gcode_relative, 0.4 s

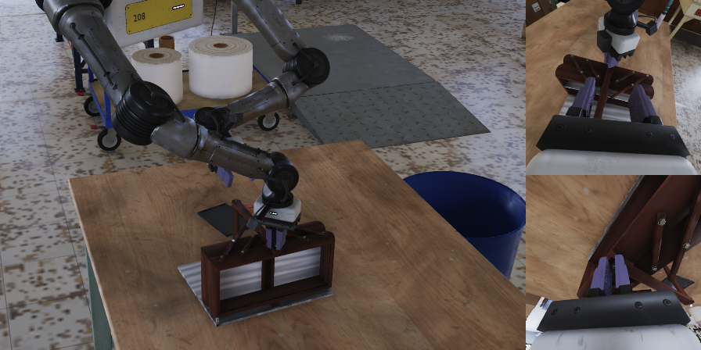R 529 -60 184, 0 1 -100, -92 -39 0, 10. L 372 -15 277, 90 -26 -36, -28 -96 0, 54. Base. Camera 1549 -1257 1174, -59 66 -46, 74 67 2

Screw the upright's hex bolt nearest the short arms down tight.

T1 G91 G1 X-0.1 Y0.3 Z0.0 A-0.1 B-0.1 C51.4 S9.9
